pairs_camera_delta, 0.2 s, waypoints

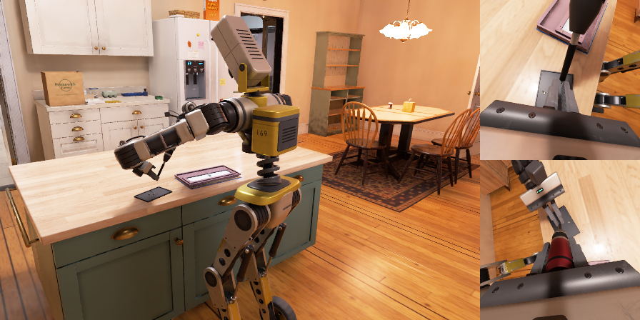R -325 -60 1558, -38 91 -18, -62 -10 78, 35. L -392 81 1521, 41 56 72, 77 21 -60, 8. Base. Camera 620, 2 -95 -30

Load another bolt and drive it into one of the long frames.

R: position x=+6 y=-9 z=+3 rotation rx=+1.7 ry=-2.0 rz=-0.2 grip=-35 | L: position x=+0 y=+1 z=-2 rotation rx=-1.5 ry=-0.9 rz=-0.4 grip=+1 | base forward=+0 left=+0 turn_left=-0.1
